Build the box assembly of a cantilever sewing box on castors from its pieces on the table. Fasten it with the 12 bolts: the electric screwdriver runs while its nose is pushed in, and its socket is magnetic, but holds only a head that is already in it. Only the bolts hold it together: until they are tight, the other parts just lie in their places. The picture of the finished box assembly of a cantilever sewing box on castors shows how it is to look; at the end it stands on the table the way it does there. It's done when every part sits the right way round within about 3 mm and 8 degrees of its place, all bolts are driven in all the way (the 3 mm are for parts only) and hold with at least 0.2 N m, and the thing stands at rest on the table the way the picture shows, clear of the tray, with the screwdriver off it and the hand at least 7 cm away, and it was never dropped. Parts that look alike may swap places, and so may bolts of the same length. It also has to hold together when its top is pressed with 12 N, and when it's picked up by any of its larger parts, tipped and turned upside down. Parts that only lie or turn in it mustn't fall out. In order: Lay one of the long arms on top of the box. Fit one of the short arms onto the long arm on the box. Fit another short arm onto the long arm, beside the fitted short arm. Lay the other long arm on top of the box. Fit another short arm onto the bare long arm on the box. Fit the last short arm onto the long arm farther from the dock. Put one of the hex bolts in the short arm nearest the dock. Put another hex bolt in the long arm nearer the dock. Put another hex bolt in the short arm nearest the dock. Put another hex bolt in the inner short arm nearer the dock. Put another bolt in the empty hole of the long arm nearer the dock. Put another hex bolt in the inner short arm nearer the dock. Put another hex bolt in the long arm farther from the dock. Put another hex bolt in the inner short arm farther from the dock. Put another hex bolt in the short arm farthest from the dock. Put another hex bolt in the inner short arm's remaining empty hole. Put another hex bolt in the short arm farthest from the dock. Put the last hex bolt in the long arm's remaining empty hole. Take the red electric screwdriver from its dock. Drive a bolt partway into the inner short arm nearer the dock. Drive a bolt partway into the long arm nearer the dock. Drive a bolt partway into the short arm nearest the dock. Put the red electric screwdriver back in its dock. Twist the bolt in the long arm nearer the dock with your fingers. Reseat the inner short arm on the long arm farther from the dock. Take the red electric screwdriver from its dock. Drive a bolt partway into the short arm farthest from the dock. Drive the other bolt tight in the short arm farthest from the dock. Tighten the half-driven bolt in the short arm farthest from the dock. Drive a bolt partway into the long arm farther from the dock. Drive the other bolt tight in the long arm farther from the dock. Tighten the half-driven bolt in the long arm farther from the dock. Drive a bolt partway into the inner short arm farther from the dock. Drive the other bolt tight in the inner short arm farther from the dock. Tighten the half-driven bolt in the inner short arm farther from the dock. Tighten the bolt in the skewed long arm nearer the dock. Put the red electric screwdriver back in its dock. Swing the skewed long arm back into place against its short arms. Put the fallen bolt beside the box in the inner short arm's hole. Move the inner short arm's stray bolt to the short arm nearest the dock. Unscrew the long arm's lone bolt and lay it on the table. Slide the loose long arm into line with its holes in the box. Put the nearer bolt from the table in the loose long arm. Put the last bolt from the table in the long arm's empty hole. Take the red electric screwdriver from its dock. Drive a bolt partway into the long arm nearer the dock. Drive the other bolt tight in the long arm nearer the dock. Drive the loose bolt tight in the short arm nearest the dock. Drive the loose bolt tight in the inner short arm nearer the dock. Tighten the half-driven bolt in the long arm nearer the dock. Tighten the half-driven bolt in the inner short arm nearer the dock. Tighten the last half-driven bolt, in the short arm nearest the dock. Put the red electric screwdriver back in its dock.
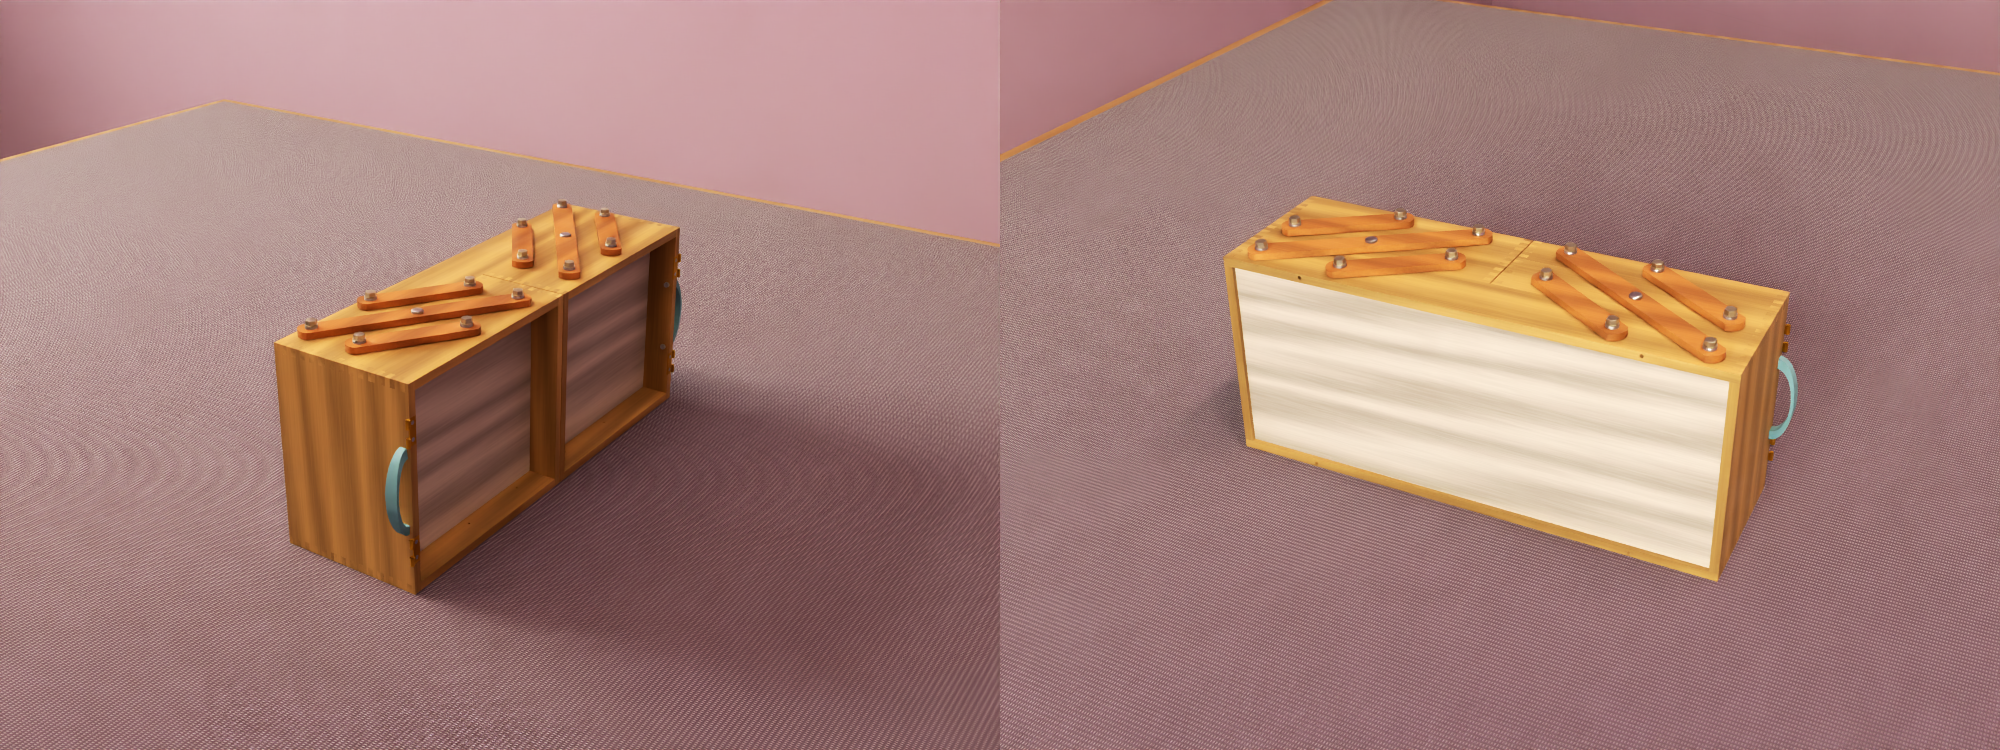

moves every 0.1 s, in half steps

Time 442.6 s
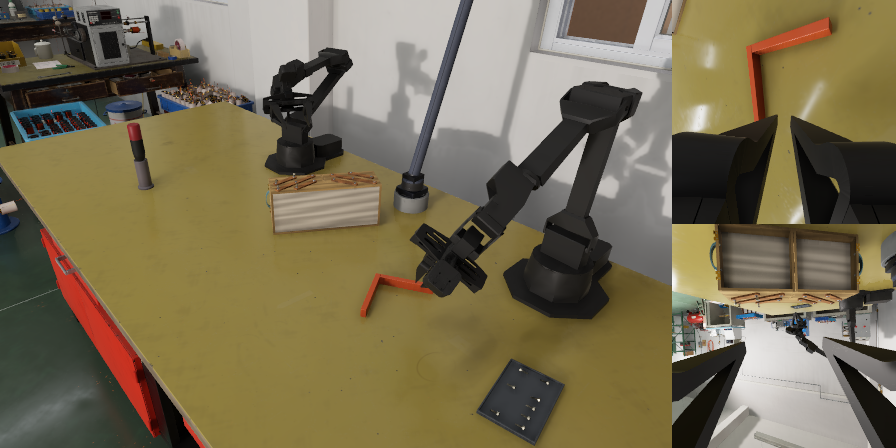C530 R476614574536536414592505540066 L546646433466590527578543455011

L588510386506424468500
L589508384506422468500
L587510383506422468500
L584510380504422467500
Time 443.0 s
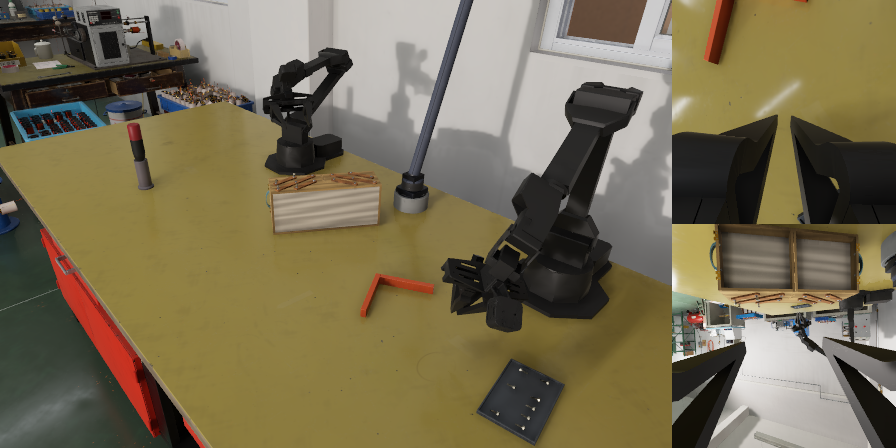C530 R476614574536536414592505540066 L561649416475595519596526496011

L583510382503422469500
L581510383500424470500
L576512389499428473500
L568518401499436478500
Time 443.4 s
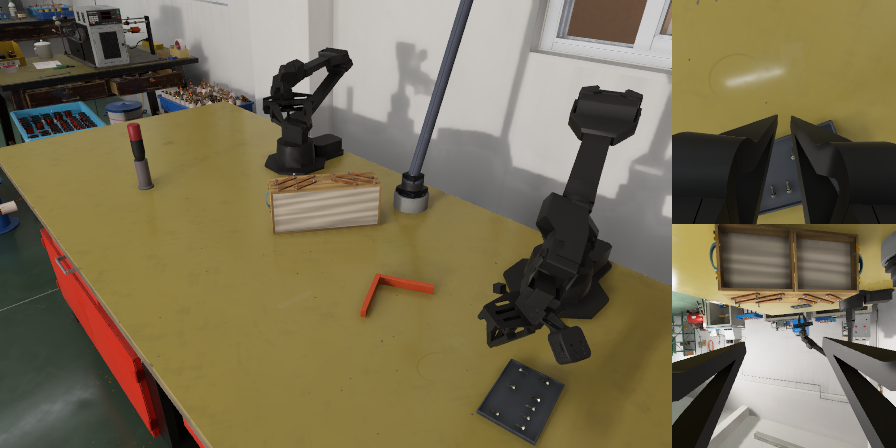C530 R476614574536536414592505540066 L574653399486598513592508538011

L556522420499448482500
L541526442499462487500
L526524457497476492500
L512516468
